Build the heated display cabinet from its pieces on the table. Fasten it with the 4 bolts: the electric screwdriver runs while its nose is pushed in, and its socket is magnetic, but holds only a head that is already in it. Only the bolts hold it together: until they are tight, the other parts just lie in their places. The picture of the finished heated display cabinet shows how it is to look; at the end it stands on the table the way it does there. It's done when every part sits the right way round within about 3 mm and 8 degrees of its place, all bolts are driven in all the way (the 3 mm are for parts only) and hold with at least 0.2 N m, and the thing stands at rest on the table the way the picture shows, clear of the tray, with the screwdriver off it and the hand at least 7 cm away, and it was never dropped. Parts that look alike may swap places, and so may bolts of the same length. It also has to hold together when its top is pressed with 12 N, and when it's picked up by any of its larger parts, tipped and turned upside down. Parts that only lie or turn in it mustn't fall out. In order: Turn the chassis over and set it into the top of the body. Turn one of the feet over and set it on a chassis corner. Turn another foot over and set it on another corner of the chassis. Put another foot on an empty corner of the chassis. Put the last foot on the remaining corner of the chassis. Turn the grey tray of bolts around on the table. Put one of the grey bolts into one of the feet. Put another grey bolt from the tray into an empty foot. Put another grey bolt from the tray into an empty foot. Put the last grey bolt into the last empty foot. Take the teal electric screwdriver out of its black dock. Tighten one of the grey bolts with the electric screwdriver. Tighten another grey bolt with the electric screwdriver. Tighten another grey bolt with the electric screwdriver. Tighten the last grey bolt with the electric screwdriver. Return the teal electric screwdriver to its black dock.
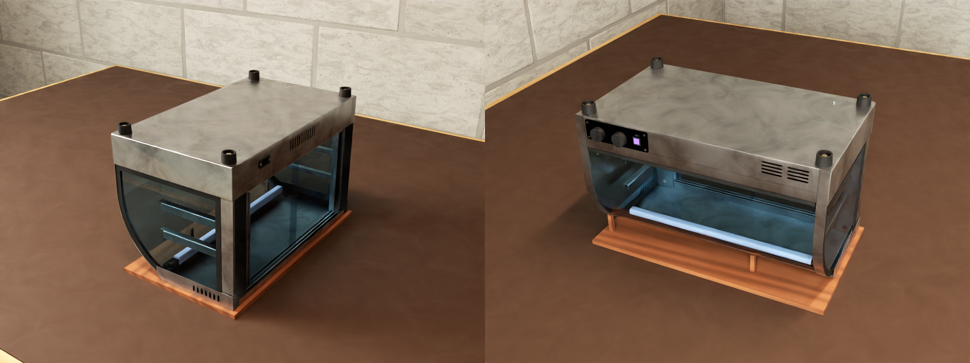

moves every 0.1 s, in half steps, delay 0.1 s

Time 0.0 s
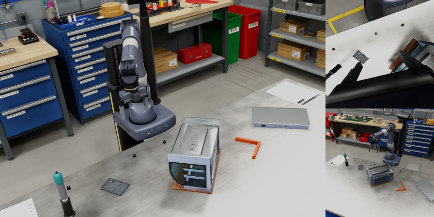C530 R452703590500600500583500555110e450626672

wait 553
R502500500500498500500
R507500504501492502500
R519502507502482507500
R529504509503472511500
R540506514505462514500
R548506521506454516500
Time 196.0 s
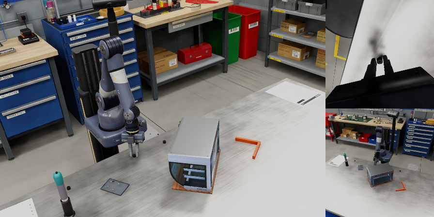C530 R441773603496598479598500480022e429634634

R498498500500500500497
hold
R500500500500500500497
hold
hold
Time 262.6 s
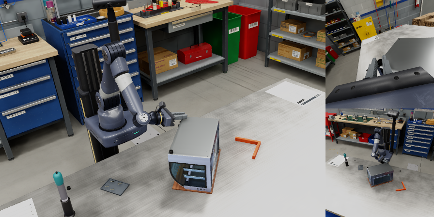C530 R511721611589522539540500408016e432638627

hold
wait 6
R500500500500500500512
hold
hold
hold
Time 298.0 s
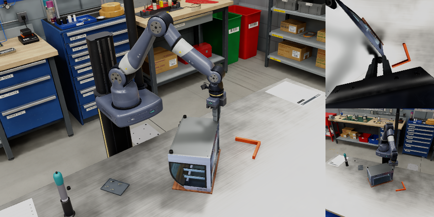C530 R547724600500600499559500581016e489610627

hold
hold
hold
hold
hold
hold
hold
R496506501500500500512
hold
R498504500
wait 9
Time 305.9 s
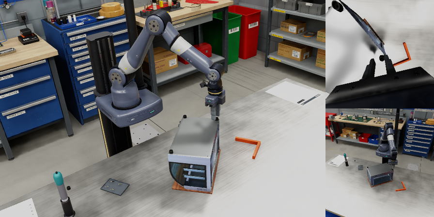C530 R545720598500600499561500579028e487608627

R435478455500516500500
R425486448500518500500
R418494448500520500500
R415498451500522500500
R412498455500522500505
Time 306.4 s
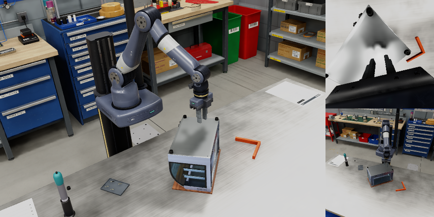C530 R527716586500600500573500568028e476602623

R412498457500522500500
R411498459500522500497
R409498462500522502500
R406496465500524502500
R405498467500526502500
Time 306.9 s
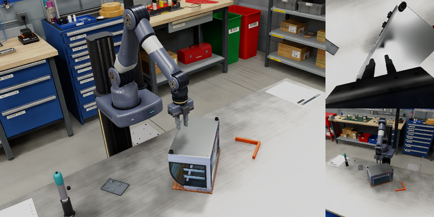C530 R503716575500600500586500552030e464598619

R405502469500526500500
R410512473498524500500
R409522475498524501505
R409530475500526502500
R409534477500528502497
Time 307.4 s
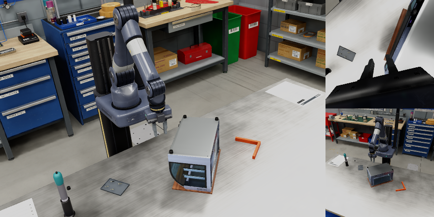C530 R478719567500600500595500530035e453596616

R411534477500526500500
R411532477500526500500
R409534475500528502500
R412534473500528502500
R411534475500526502500
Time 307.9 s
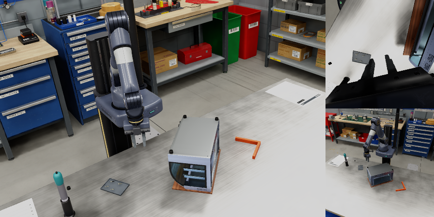C530 R453729561500600500600500504032e444599607

R411534475500526502500
R411532475500526500505
R411534475498526500500
R411532477498524501500
R410532479500524502497
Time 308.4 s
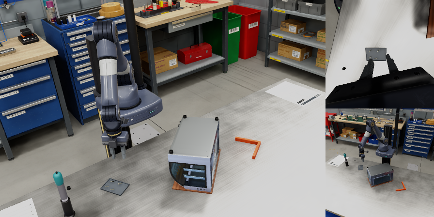C530 R429738554501600500598499480037e432605597

R410532479500524502500
R410532481500524502500
R411532485500522500500
R410534487500522500500
R409534491500522502500
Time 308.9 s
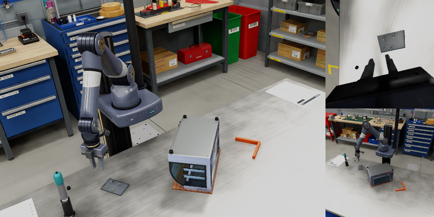C530 R405747549501600500591500459034e417613589

R409532493500520502500
R410530498500520502500
R409530501500520500500
R410532504500520500500
R416532505500518502500
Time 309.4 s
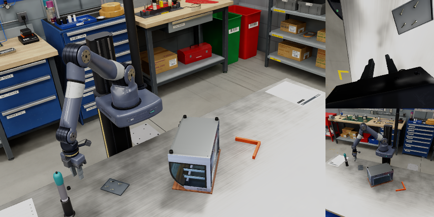C530 R380756549500600500582500442034e401623586

R434536506500514502500
R453538505500510502500
R477532502
R493524502500502500500
R500512502
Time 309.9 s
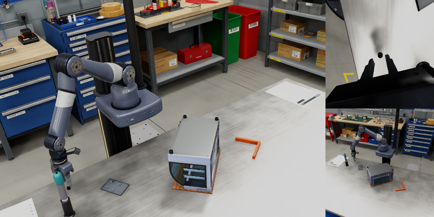C530 R366766550500600500576500435034e390633585

hold
hold
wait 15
R501500502498500501503
R504506501
R504516499500500500497
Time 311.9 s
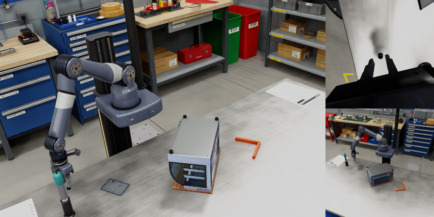C530 R366767550500600500575500434037e389634585

R504524499
R504526501
R503518503500500500497
hold
R500500500500500500497
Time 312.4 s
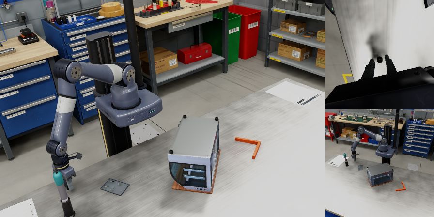C530 R367772550500600500575500434031e388639583

R500498500
R500498500500500500497
hold
R501498502500500500497
hold
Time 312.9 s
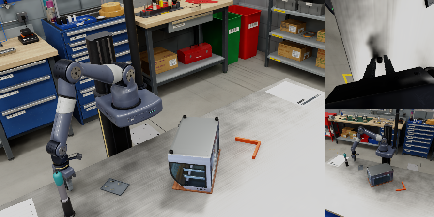C530 R367772549500600500575500434025e388639583

R500500500500500500497
R500500500
R501498502500500502497
R501498502
R500500500498500500497
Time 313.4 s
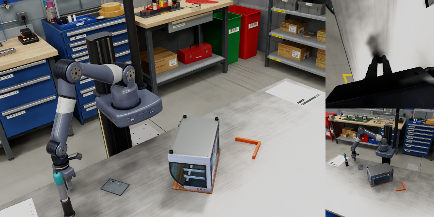C530 R367772550499600500575501434016e389639583

R500500500
hold
hold
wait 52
R501490502
R502478500
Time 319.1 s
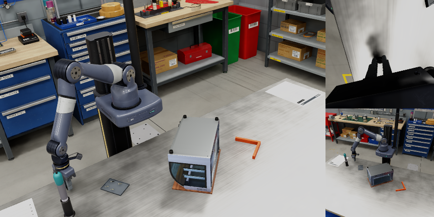C530 R367772550500600500575500434016e388639583

R513470499500498500500
R528466497500494500500
R547464493500490500500
R566464492502486500500
R579462491500482500500
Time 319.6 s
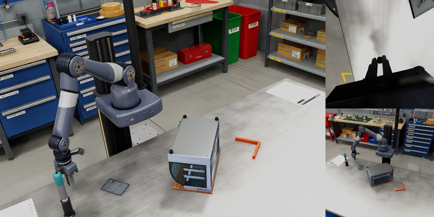C530 R373765549500600500578500437016e393632584

R585460489500480500500
R588460487500480500500
R590460488500480500500
R589458490500480498500
R587458489500480498500
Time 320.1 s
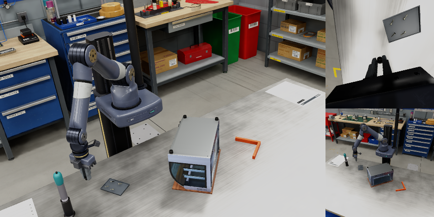C530 R395755545499600500588501452016e409622584

R587458489500480500500
R591458490500480500500
R591460490500480498500
R587462489500480498500
R587460489500480500500
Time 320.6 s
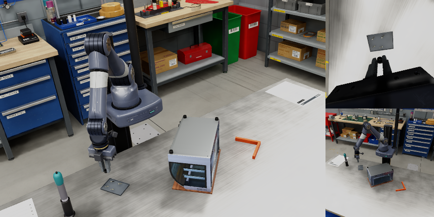C530 R420743542499600500595501470016e425614587

R588458487500480500500
R588460487500480498500
R587460489500480498500
R589460490500480500500
R589460490500480500500
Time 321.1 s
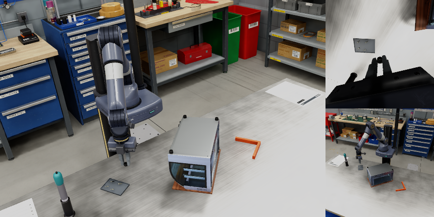C530 R444733538499600500599501488016e439609592

R587460489500480498500
R587460491500480498500
R589458492500480498500
R589460492500480500500
R587462489498480500500
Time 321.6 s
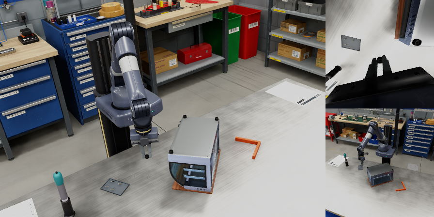C530 R468722535499600500600500507016e450608596

R588464487499478498500
R590472488500478498500
R594486489500478500500
R596496487500478500500
R596504487500478498500
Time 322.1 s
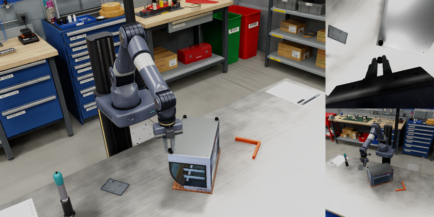C530 R493714531499600500596501527016e461611596

R594508489500480498500
R594508489500478500500
R590508488498478500500
R585510489499480498500
R572510492500484498500
